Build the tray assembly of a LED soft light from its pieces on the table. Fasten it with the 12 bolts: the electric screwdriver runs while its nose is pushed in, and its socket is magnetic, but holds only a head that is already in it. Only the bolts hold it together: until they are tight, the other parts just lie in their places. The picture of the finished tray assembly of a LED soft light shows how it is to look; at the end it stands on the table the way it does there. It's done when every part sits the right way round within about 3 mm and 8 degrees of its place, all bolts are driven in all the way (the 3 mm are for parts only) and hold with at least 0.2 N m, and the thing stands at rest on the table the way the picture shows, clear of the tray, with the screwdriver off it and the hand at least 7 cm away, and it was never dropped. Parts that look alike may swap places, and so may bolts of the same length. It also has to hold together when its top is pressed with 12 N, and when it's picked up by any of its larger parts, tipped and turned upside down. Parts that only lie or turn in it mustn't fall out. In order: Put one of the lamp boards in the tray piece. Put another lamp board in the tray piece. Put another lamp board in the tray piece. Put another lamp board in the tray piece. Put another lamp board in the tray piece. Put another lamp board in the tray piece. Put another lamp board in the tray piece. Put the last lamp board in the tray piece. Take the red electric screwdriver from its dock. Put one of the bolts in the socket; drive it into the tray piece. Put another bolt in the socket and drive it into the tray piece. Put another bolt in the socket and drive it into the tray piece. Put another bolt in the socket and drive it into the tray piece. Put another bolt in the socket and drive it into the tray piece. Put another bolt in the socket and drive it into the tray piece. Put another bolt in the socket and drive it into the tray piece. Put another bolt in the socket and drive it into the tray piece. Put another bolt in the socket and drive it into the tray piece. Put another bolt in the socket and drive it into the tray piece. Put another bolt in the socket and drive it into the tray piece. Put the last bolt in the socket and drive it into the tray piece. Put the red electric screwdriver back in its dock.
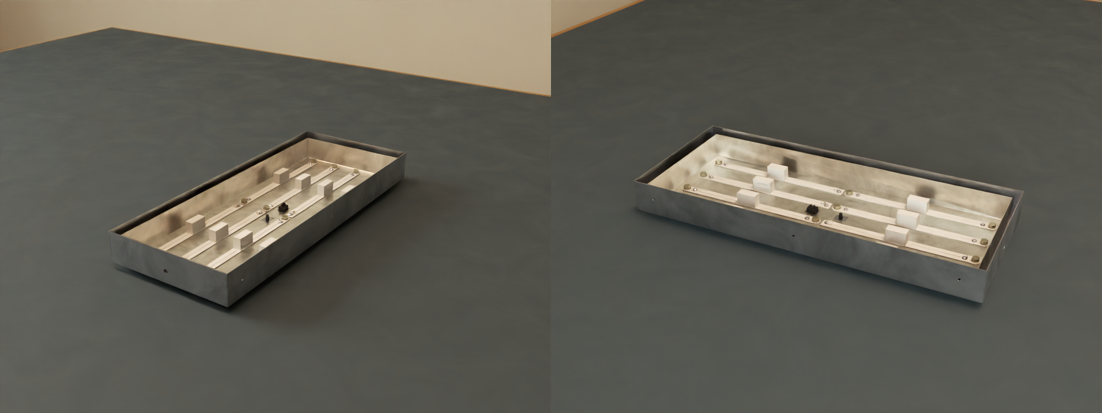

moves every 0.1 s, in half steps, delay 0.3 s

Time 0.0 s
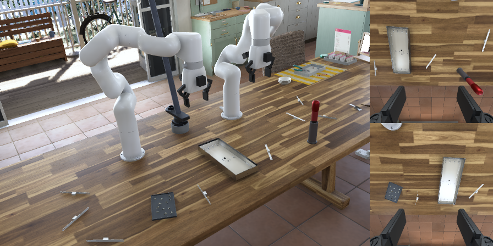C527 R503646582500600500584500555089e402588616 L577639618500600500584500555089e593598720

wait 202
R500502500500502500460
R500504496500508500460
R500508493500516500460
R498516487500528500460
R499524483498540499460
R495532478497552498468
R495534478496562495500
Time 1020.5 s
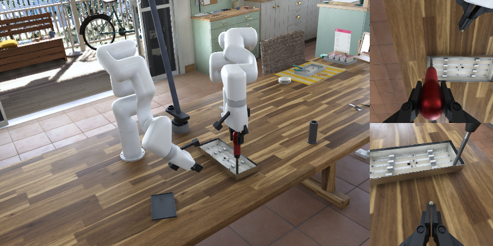C527 R500715561568570522531500405001e429589603 L541679555500600500451500587034e553605661

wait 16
L500506500
L500508500
L500510500
hold
L500510500
L501510503
hold
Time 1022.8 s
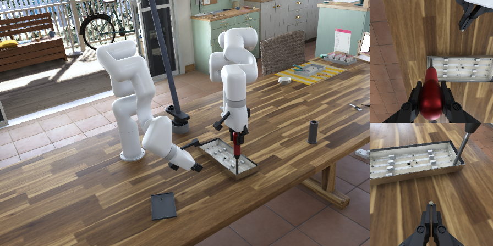C527 R500715561568570522531500405001e429589603 L541679555500600500451500587034e553605661

hold
L500510500
hold
hold
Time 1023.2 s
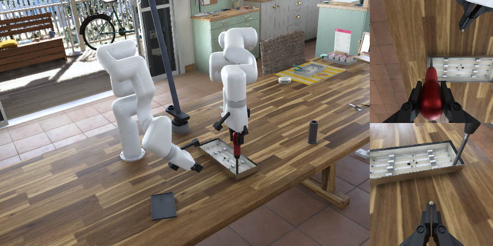C527 R500715561568570522531500405001e429589603 L541679555500600500451500587034e553605661

hold
L501508503
hold
hold
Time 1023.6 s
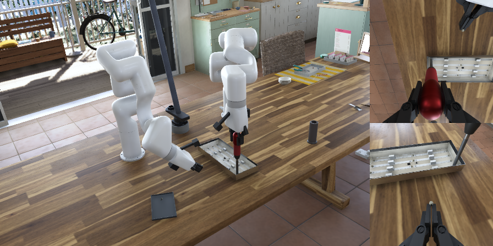C527 R500715561568570522531500405001e429589603 L541679555500600500451500587034e553605661

hold
L499510502
hold
hold
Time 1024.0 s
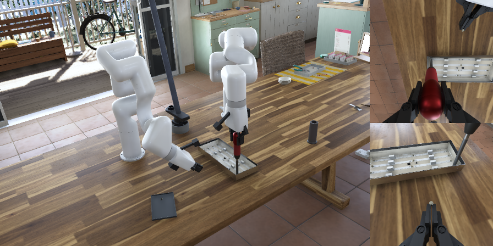C527 R500715561568570522531500405001e429589603 L541679555500600499451500587034e553605661

hold
hold
hold
hold
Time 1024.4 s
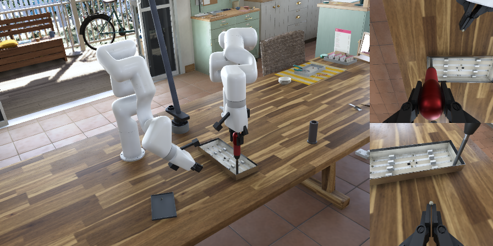C527 R500715561568570522531500405001e429589603 L541680555500600499451500587034e553605661

hold
hold
L499510502
hold
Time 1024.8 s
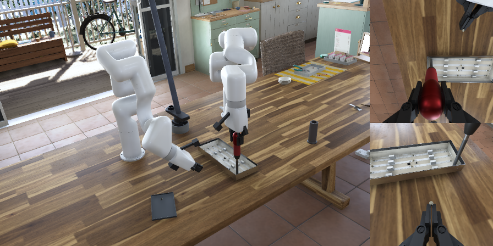C527 R500715561568570522531500405001e429589603 L541680555500600499451500587034e553605661

hold
hold
hold
hold
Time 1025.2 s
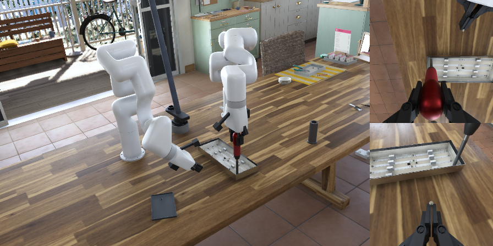C527 R500715561568570522531500405001e429589603 L541680555500600499451500587034e553605661

hold
L501510503
hold
hold
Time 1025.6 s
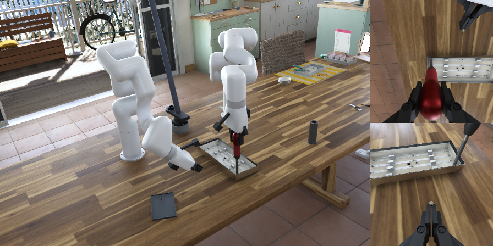C527 R500715561568570522531500405001e429589603 L541680555500600499451501587034e553605661

hold
hold
hold
Le530506492
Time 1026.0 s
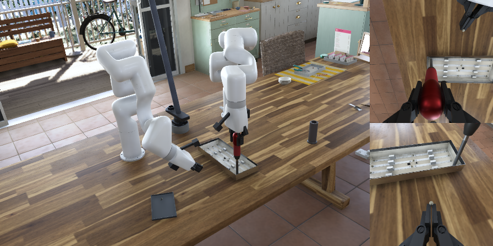C527 R500715561568570522531500405001e429589603 L541680555500600499450501587034e553604661

Le530506492
Le530506492
Le530506492
Le530506492
Le530506492
Le530506492
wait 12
L500506500
L500502500
L498498503500500500500
L493496512495500497500
L487498522488500493500
L480498533481500489500
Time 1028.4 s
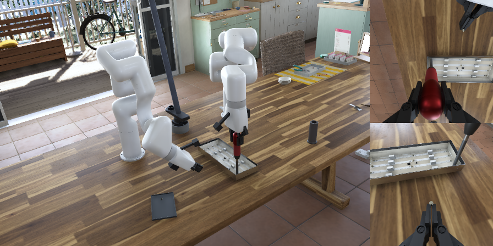C527 R500715561568570522531500405001e429589603 L541680555500600499450500587034e553604661

L476502539478500487500
L475506546476500486500
L476508548474500485500
L480508544478500487500
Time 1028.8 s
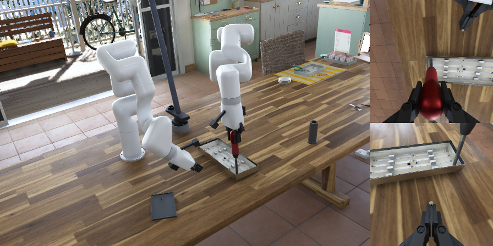C527 R500715561568570522531500405001e429590603 L539680560506599489451512586034e551598670

L485502533485500491500
L491494523493500496500
L488488516
L487472513498500499500
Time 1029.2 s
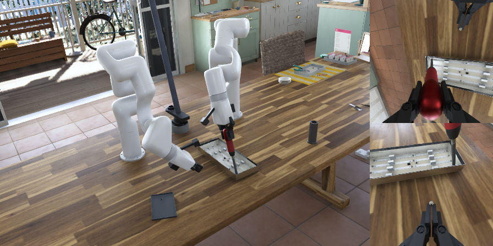C527 R500715561568570522531500405001e429590603 L533682570518593467454538581034e550591686

L491460515
L491458515
L493466512
L496482507
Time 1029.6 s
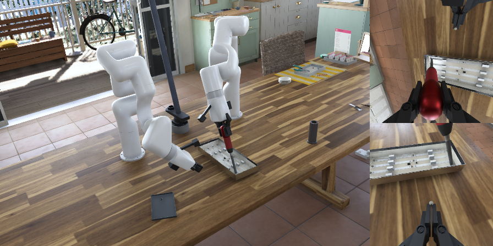C527 R500715561568570522531500405001e429589603 L531678574519592465455540580034e551589691

L499494502
hold
hold
hold
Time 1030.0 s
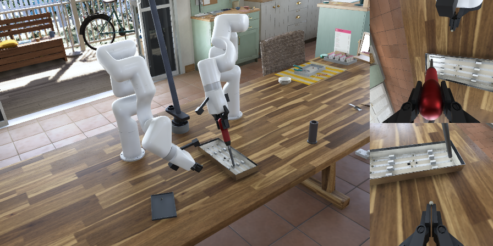C527 R500715561568570522531500405001e429589603 L530673576520592465455540580034e551588694

hold
hold
hold
hold
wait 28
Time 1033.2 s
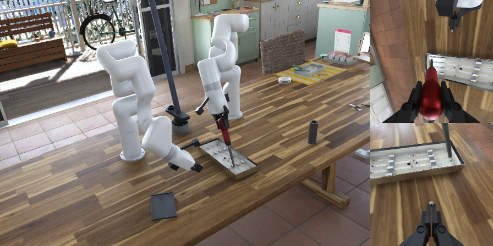C527 R500715561568570522531500405001e429589603 L530673576520592465455540580034e551589694

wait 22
L500496500498496503500
L498492499500492507500
L496484495502484515500
L493478491502474524500
L492474490504464533500
L488472488508458537500
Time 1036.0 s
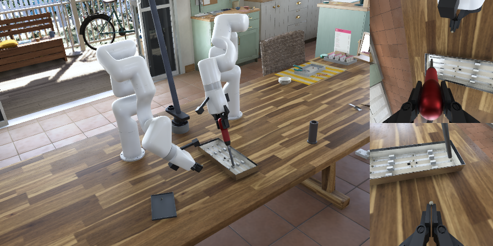C527 R500715561568570522531500405001e429589603 L529672576517593466449538578034e551589694

L487472487511454539500
L485474486513452540500
L486478485516452540500
L486480485518452536500
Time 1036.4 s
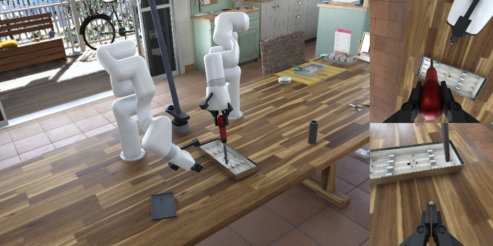C527 R500715561568570522531500405001e429589603 L527667573502596473423519561034e551589691

L488484486520454533500
L487490487521458531500
L486500489518466525500
L492506490513476517500
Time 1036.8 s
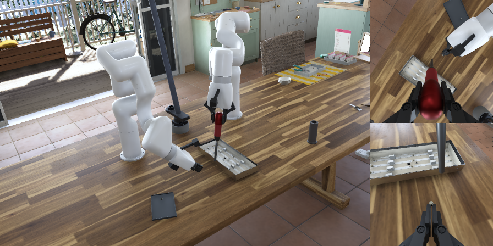C527 R500715561568570522531500405001e429589603 L524662570483597483405488529034e552591685

L492506493507486511500
L497508498504494505500
hold
L498500499
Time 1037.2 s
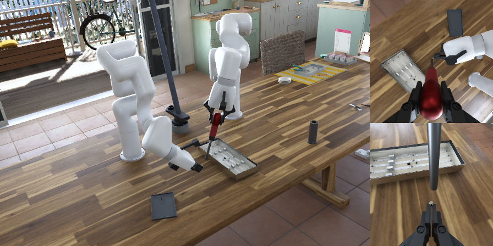C527 R500715561568570522531500405001e429589603 L522663568470595489405470505034e552593680

hold
hold
hold
hold
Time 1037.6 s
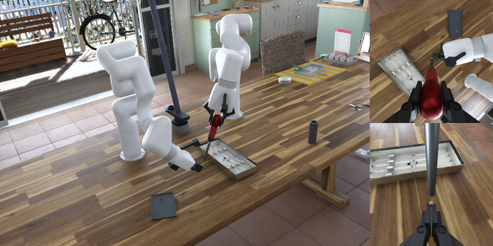C527 R500715561568570522531500405001e429589603 L521663568469595490405469503034e552593680

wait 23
R503494499
R509482501
R511476502
R508482502
R504486500
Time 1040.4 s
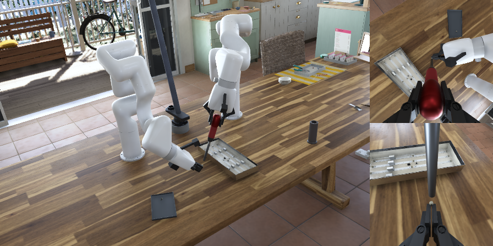C527 R500714561568570522531500405001e429589603 L521664568469595490405469503034e552593680

R503490502
R502492501
hold
R501496498
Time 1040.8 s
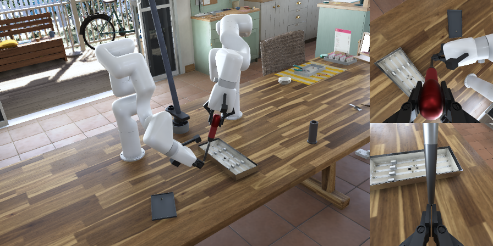C527 R502710561568570522531500405001e427588607 L521664568469595490405469503034e552593680

hold
hold
R500498500
hold
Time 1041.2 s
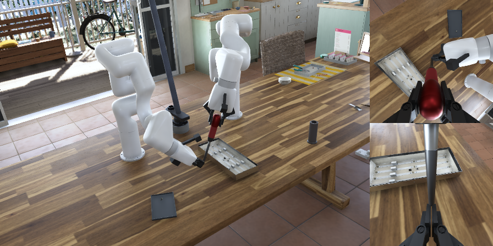C527 R502709561568570522531500405001e427588607 L521663568469595489405469503034e552593680

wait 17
L500500500500502500500
L502500501496514500500
L501500503489530498500
L499500502481556493500
L498500499475578492500
R500500500 L498498499473586491500
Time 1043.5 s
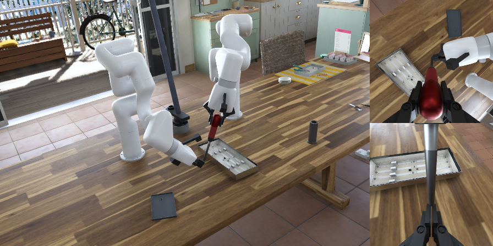C527 R502709562568570522531500405001e426588607 L521663568469594489405470511034e552593681

L500498500473588491500
L497498501471588490500
L497500501473588491500
L498500499473588491500
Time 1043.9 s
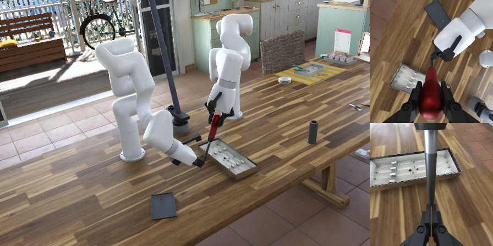C527 R502709562568570522531500405001e426588607 L521664568469594489421481559034e553593680

L497502501473586491500
L497502501473588491500
L499502502475578492500
L499500502486546496500
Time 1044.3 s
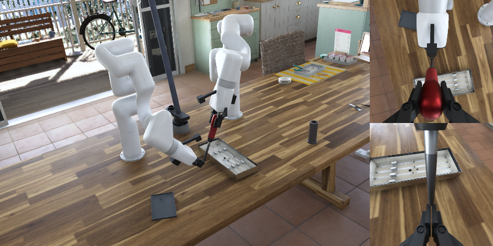C527 R502709562568570522531500405001e427588607 L521664568469594489483506598034e554593680

L499500502497516498500
hold
hold
L500502500502500501500
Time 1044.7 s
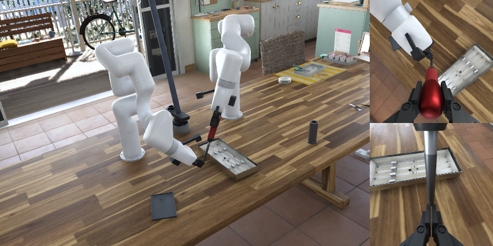C527 R502709562568570522531500405001e427588607 L521664568469594488527521594034e554593680

hold
hold
hold
L499500502
hold
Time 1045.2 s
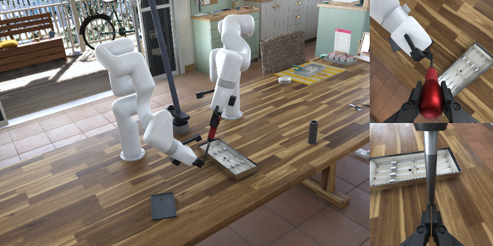C527 R502709562568570522531500405001e427588607 L520664568469594489529521593034e554593680

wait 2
R500500500500500500514
R500500500500500500503
R498496499
R495494497
R486490492497498501500
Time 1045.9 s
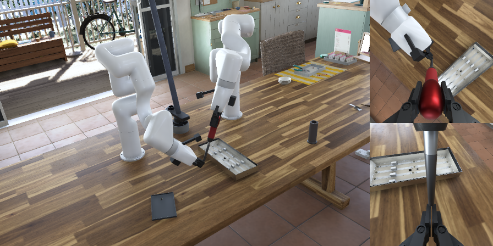C527 R502710562568570522531500405002e427588607 L520664568469594488529521594034e554593680

R476488486493496503500
R465488477488492509500
R454494468479486515500 L503490499
R446498458472480523500 L506486506501494498500
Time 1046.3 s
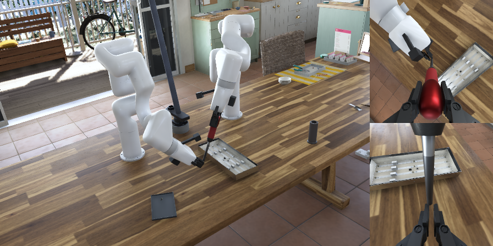C527 R501708561567571522532499405008e426588608 L520664568469594489529520594034e554593680

R438506451466476529500 L507482511505486496500
R435510445464472532500 L506484517510476495500
R436510443465468535500 L506490525515466490500
R437508441467466536500 L508494533517456487500
